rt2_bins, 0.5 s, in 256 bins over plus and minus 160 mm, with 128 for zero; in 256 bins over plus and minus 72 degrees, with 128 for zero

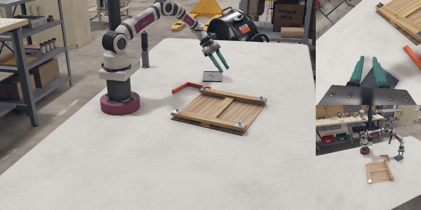R 383 407 829, 61 -28 -74, -68 -66 -32, 26. Camera 624 -1317 1419, -30 86 -41, 95 31 -4

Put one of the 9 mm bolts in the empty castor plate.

0 89 161 113 100 134 170 173
